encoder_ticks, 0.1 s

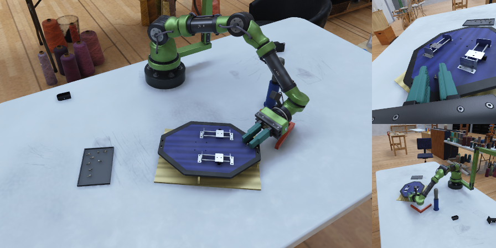R joints -36 69 -18 65 -86 103 -81, 519 29 66, 13 -96 -23, -99 -14 -1, 20. Camera 1015 -469 768, -64 36 -68, 49 87 -1
1642,2838,1842,2784,1072,3220,1123,20

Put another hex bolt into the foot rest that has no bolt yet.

1642,2839,1842,2783,1072,3220,1125,0
